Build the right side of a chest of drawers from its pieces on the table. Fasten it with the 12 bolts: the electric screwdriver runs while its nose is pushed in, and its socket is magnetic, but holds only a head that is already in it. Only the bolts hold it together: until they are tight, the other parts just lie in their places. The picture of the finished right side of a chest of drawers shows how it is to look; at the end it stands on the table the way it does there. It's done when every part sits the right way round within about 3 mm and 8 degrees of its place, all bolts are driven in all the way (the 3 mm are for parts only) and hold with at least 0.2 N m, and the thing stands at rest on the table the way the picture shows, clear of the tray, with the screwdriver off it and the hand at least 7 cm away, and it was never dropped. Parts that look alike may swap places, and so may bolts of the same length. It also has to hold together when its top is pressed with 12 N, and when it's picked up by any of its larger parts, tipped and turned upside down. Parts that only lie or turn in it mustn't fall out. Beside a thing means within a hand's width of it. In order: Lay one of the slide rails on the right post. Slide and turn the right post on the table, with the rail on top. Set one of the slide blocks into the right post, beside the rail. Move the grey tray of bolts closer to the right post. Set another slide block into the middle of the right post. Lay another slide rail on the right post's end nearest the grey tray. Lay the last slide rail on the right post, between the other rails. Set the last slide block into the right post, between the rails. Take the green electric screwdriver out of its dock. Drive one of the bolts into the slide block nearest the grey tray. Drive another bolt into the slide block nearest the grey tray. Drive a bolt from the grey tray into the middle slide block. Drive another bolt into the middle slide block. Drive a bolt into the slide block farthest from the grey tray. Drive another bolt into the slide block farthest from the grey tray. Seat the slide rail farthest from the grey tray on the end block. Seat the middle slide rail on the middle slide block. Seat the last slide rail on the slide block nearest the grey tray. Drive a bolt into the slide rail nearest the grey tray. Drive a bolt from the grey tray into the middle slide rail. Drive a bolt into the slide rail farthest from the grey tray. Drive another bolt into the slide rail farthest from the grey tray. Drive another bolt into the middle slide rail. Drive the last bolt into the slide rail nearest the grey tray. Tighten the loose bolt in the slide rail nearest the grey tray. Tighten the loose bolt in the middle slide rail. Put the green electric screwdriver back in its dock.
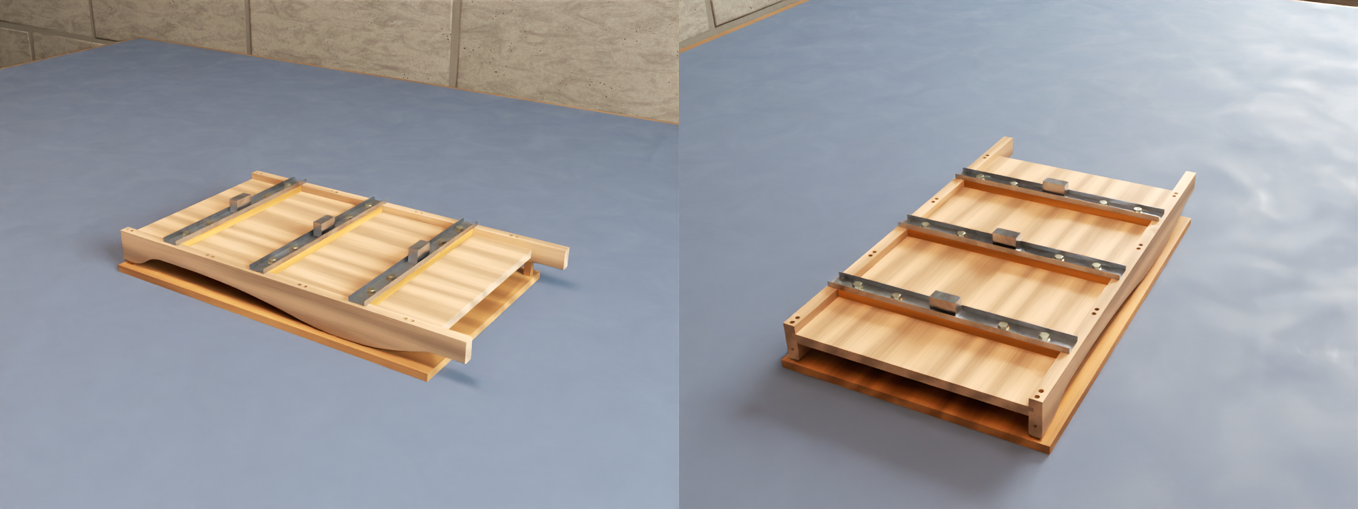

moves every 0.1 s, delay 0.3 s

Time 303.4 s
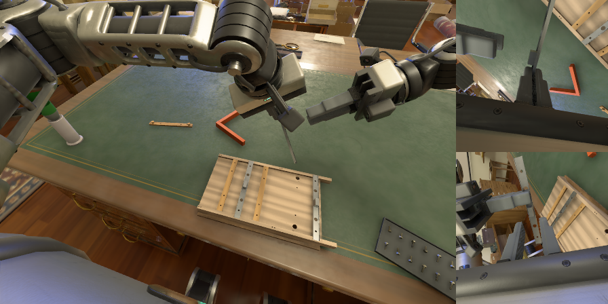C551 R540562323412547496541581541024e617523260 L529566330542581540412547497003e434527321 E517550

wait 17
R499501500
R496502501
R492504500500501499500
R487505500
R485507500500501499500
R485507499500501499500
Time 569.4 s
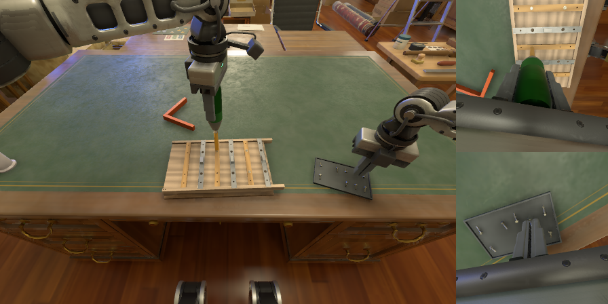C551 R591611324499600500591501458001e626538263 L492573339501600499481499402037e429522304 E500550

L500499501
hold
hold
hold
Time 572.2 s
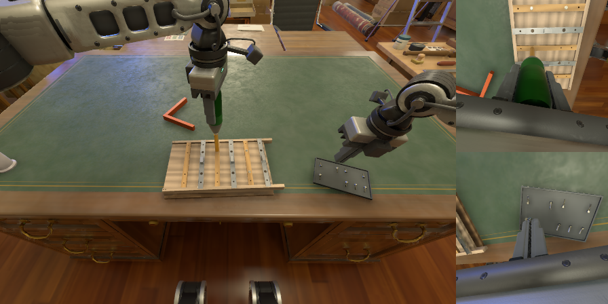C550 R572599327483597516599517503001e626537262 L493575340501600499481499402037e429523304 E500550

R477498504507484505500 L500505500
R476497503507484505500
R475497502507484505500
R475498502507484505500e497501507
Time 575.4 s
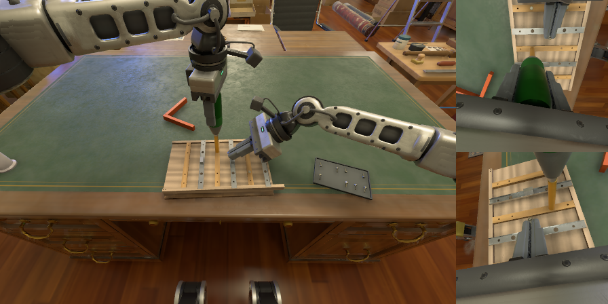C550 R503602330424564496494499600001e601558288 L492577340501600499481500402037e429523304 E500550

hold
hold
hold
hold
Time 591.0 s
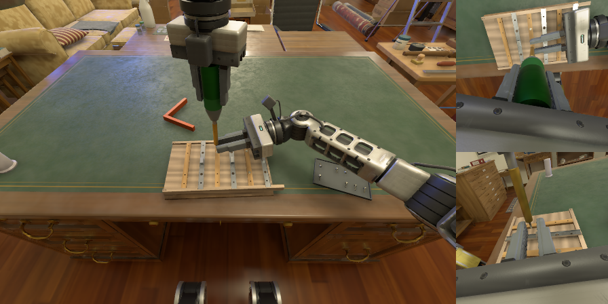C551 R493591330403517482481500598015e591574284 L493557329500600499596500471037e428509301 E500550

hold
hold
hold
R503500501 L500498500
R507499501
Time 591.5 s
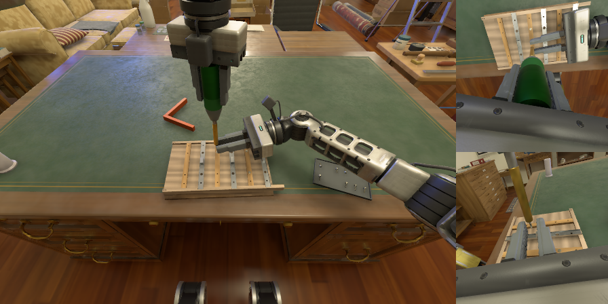C551 R493592330403517482481500598015e591574284 L493557329500600500596499471037e428509301 E500550

R514498502499501499500 L499497501
R519499502498503498500 L499497500
R521499502496506496500 L500500497
R522499502494508495500 L501505494
R521501502492510494500 L501511491
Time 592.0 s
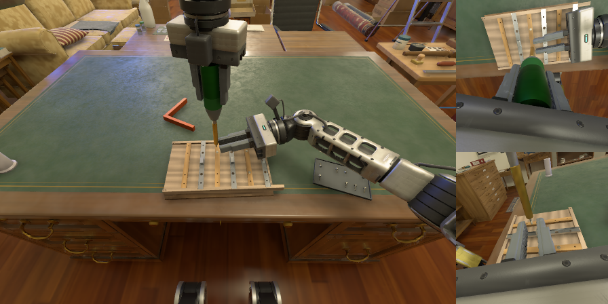C551 R497591330403517482482501598015e593574283 L493557330500600500596500471037e428508301 E500550

R520503501491512492503 L501517487
R520503500490513491500 L501520485
R521503500490513492495 L501521485
R522504500490513492500e522480490 L500516488
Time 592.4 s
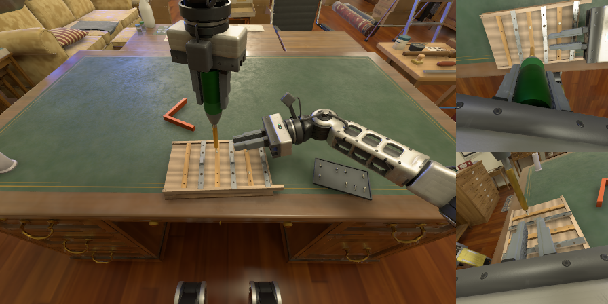C551 R506591331403523492494511599015e602570278 L494559327500600500596499471037e427509301 E500550

R522506501490513492500 L499510492e499501499
R521505501491513491500 L500503496
R521505500491512491500
R521504500490512492500
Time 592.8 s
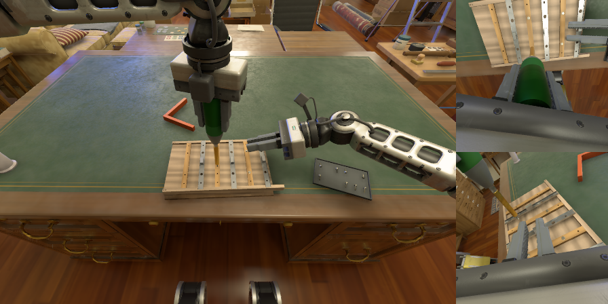C551 R515593331407535506516525596013e612562273 L494568321500600500596500471037e425513301 E500550

R521504499490513492503 L500499500
R521503500490513491500
R522503500490513491500
R523504500490513491495
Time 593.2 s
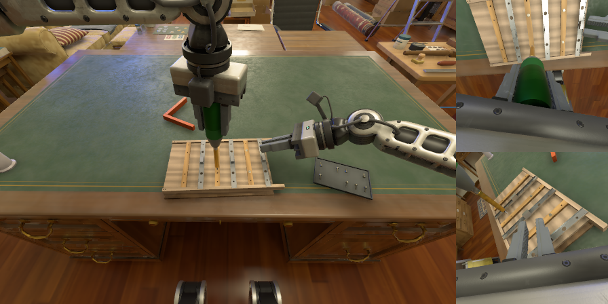C551 R524594332414549517537534586013e619553270 L494568320500600500596499471037e425512301 E500550

R522504499490513492500
R521504500490513492500
R522504501490513491500
R522504499490513491500
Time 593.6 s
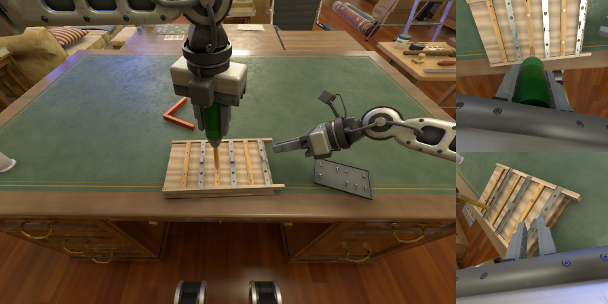C551 R534596332426563525558539571011e623546267 L494568320500600500596499471037e425512301 E500550

R522504498490513491500
R522504498490513492503
R522504498490513492500
R523503498490513491497e501492501
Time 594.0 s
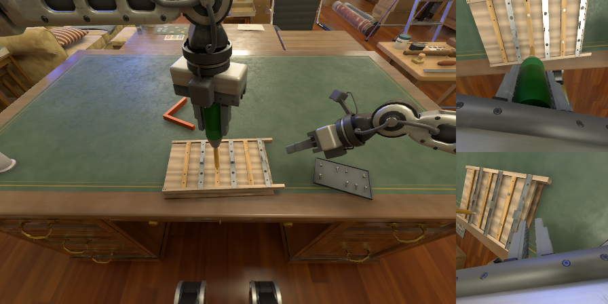C551 R543597332440575528575540552011e625541265 L494568320500600499596499471037e425512301 E500550

R524502497490513491500
R524502497490513491500
R523503497490513491500
R521504497490513491500
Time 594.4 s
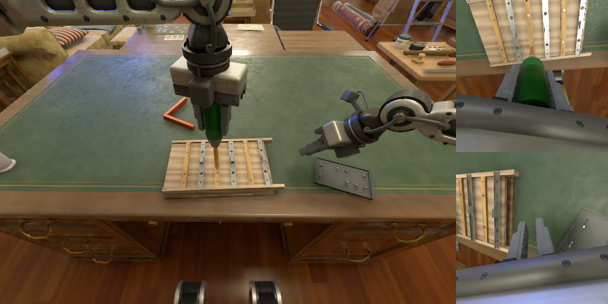C551 R553599331456586527588535530010e625538265 L494568320500600500596499471037e425512301 E500550

R522503497490513492500
R522502496490513492500
R520503495490513491503
R520503496491513491500
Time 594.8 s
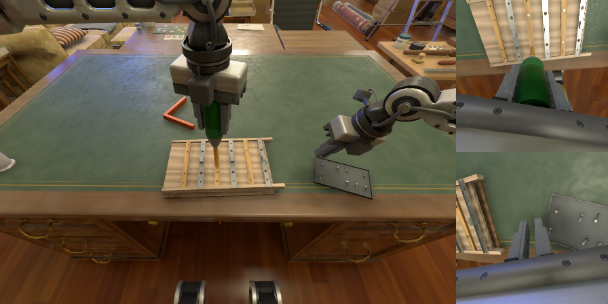C551 R563600330473594520596526507010e625536265 L494568320500600500596499471037e425511301 E500550

R521503497491512492496
R519507497492510493500
R515512497493509494500
R510516497495506495500
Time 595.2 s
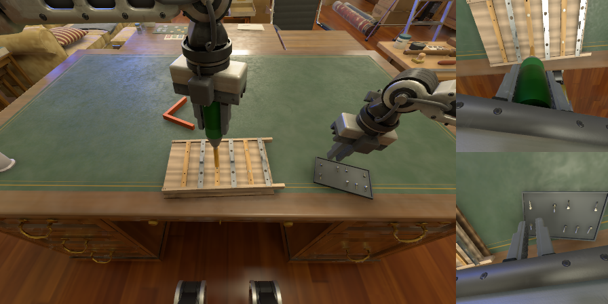C551 R573601329489599510598513485013e624536268 L494568320500600500596499471037e425511301 E500550

R506516498497503497500
R504514499
R502510500500501500500
R501505500
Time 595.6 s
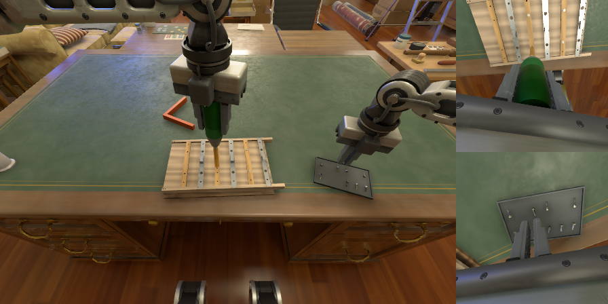C551 R579606328499600501596502471007e622537270 L494568320500600500596499471037e425511301 E500550

R500501500500500500500
hold
R500500500
hold
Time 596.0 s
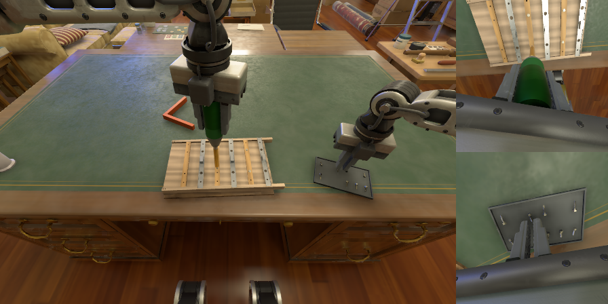C551 R580610328499600500595500469007e622538271 L494568320500600500596499471037e425511301 E500550

hold
hold
hold
hold
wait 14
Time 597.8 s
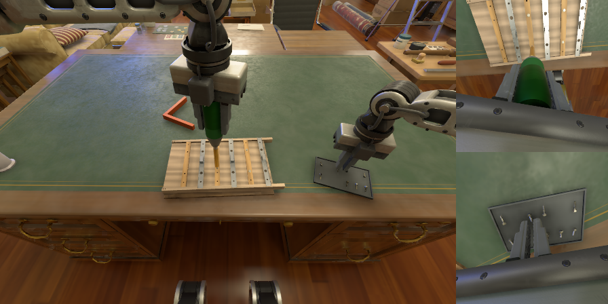C551 R580610328499600500595500470007e622538271 L494568320500600500596499471037e425511301 E500550

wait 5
R500502499500499500500 L500500499
R500505499500497500500 L499501499
R500508499500496500500 L499503500
R499509500500495500500 L500504500
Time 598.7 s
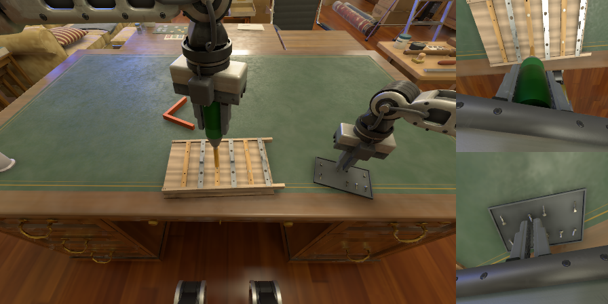C551 R580610328499600500595500470007e622538271 L494568320500600500596499471037e425511301 E500550

R498507500 L501504500
R499505499 L501503500
R500504499 L500503500
R500503500 L500502499
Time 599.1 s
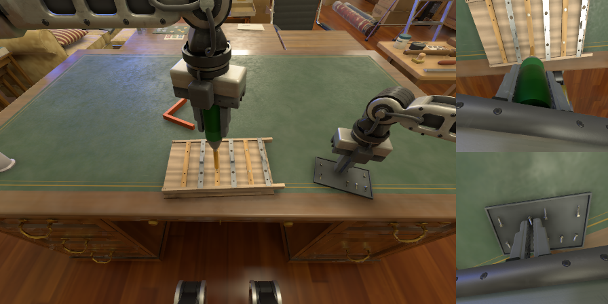C551 R580614327500600499597500476007e622539271 L494569320500600499596499471037e424512301 E500550

L500501500
R500500500500500500493 L500500500
hold
L499499499
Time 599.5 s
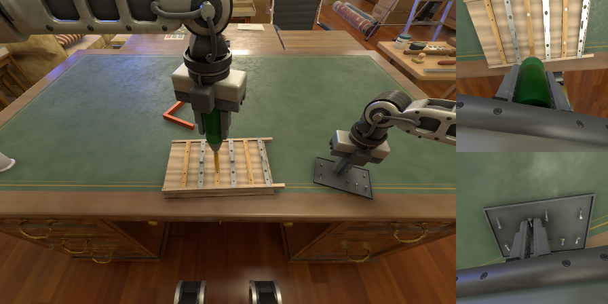C551 R580615327500600499597500476007e621540271 L494571320500600500596499471037e425513301 E500550

L500499499
L501499499
L502499500
L501499502
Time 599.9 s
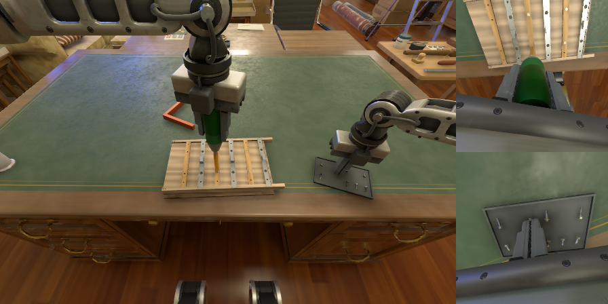C551 R580615327500600499597500476001e621540271 L494571320500600500596499471037e424513301 E500550

L499498501
L498498499
R500498500 L499499498
R500495500 L501499498
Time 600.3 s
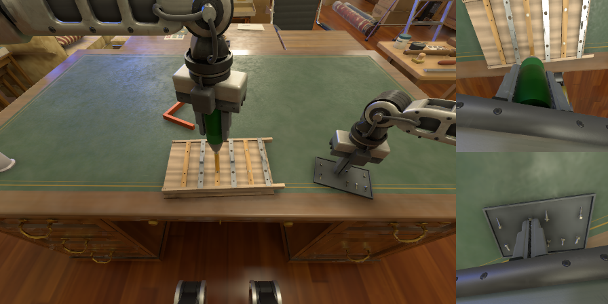C551 R580615327500600499597500476001e621540271 L494572320500600499596499471037e425513301 E500550

R500489500e501493500
R500485499 L502499500
R500486499 L500499501
R500491500 L498499501
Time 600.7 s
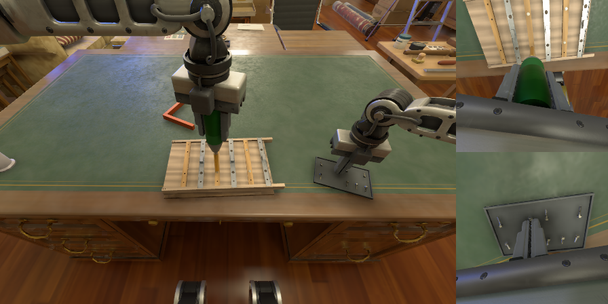C551 R580614327500600499597500476001e622540271 L494571319500600499596499471037e424513301 E500550

R500495501 L498499500
L500499498
L502499498
L504498500
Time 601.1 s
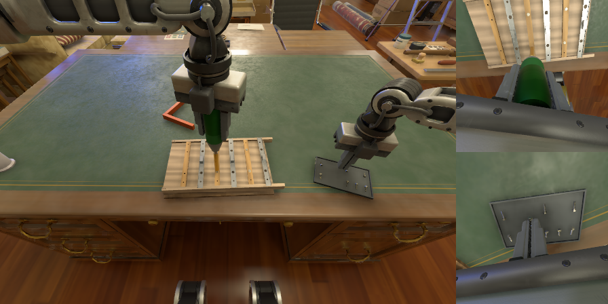C551 R580608327500600499597500476001e622537271 L494571320500600500596499471037e424513301 E500550

L502499501
L498500501
L497501500
hold
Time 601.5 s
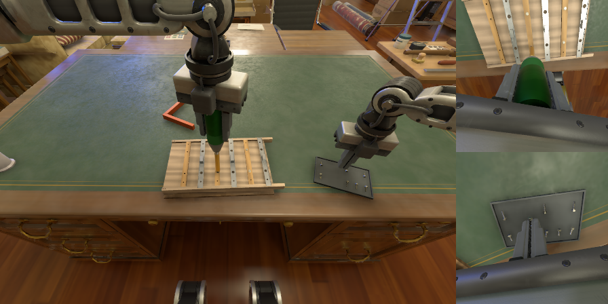C551 R580608327500600499597500476001e622537271 L495571320500600499596499471037e425513301 E500550

hold
hold
hold
hold
hold
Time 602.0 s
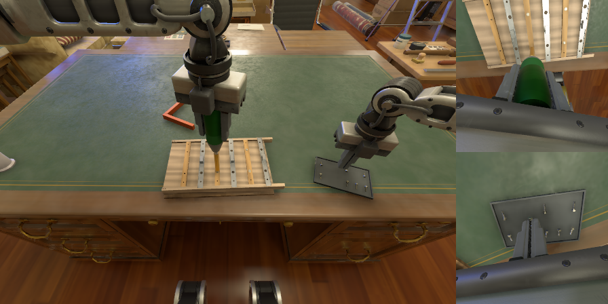C551 R580608327500600499597500476001e622537271 L494571320501600500596499471037e424513301 E500550

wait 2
L500500500
L500498500
L500497500
L500495500
L500496501
L499499501
hold
L499500500
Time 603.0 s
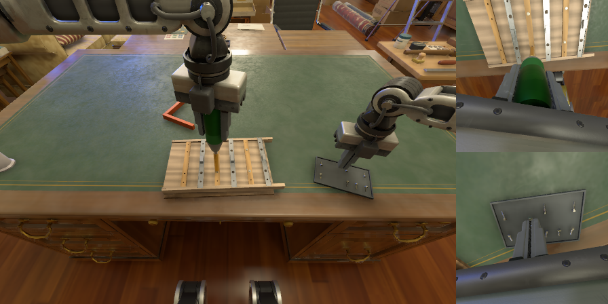C551 R580608327500600499597500476001e622537271 L494571320500600499596500471037e425513301 E500550

L500500500
hold
hold
L501499500
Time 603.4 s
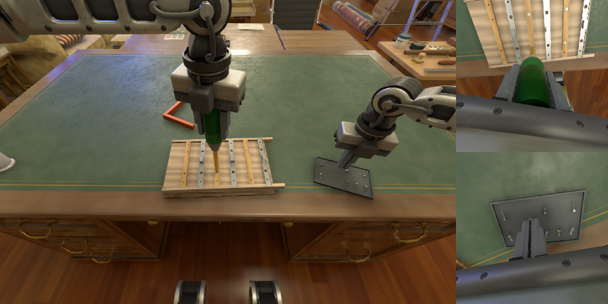C551 R580608327500600499597500476001e622537271 L494571320500600500596499471037e424513301 E500550

hold
L500499501
hold
L499500499
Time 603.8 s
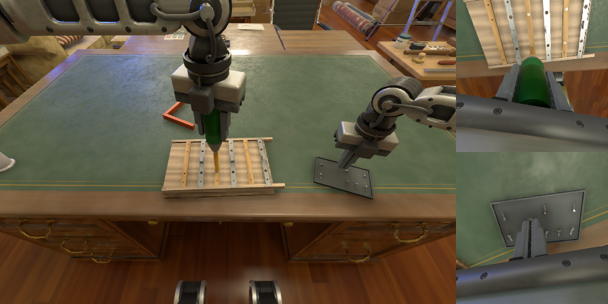C551 R580608327500600499597500476001e622537271 L494571320500600499596499471037e424513301 E500550

L500500498
L502500499
L502500500
L500499501
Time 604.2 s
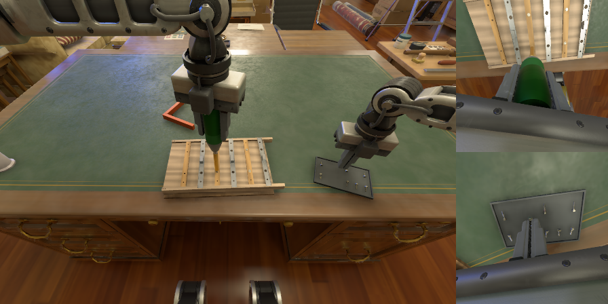C551 R580608327500600499597500476001e622537271 L494572320501600500596499471037e424513301 E500550

L498499500
L498499499500500500500
L500499498
L502498498
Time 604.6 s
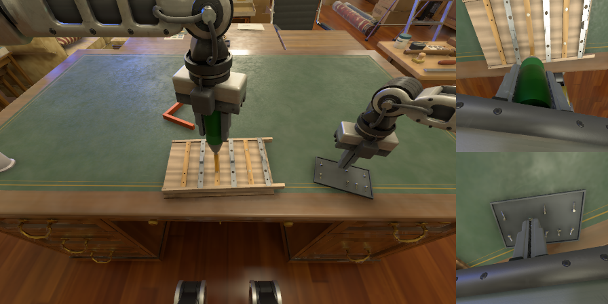C551 R580608327500600499597500476001e622537271 L494572320500600500596500471037e425514301 E500550

L503498500
L501499502
hold
L499500500
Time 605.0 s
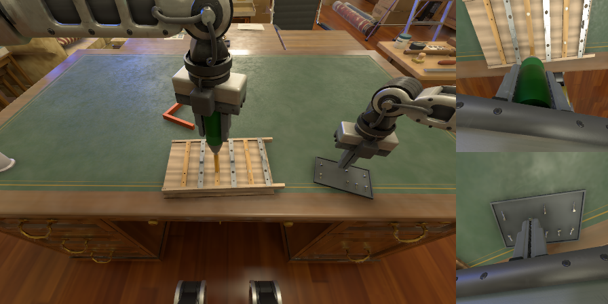C551 R580608327500600499597500476001e622537271 L494572320500600500596500471037e425513301 E500550

L499499499
hold
L500499499
hold
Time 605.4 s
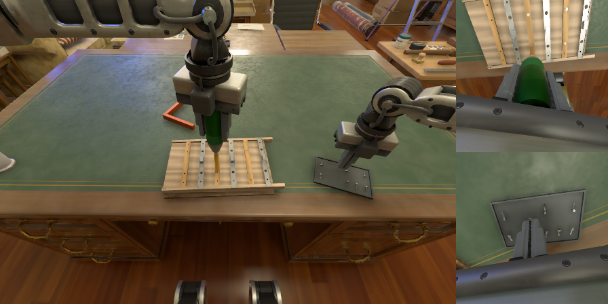C551 R580608327500600499597500476001e622537271 L494572320500600499596500471037e425514301 E500550

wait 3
R500498500
R499493500 L501501500
R498488500501499500500 L501502500
R495485500501497501500 L500503500
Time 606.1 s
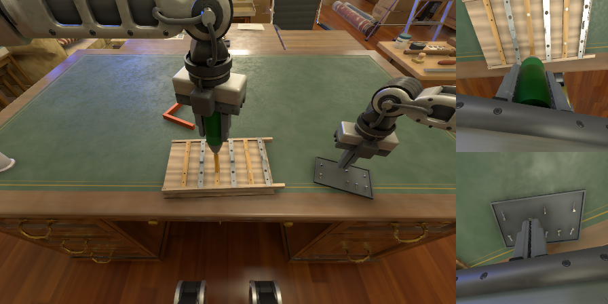C551 R580608327500600499597500476001e622537271 L494572320500600500596500471037e425514301 E500550

R492484501502494502500 L500502500
R487486502504491503500 L500503499
R482489502505489504500 L500504499
R479493503506486505500 L500505499
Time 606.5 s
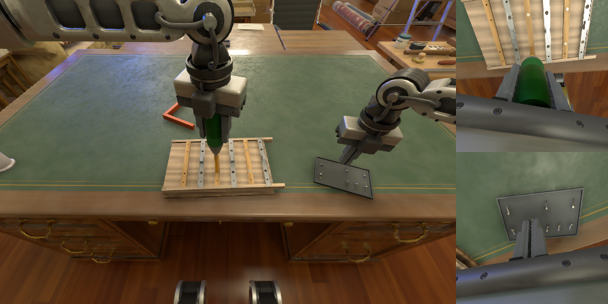C551 R578603327499600501598501479001e623536270 L494573320500600500596500471037e425514301 E500550

R477496503507485506500 L500505499
R477499502507485506500
R477500501507484506500 L499504500
R477499501507484506500
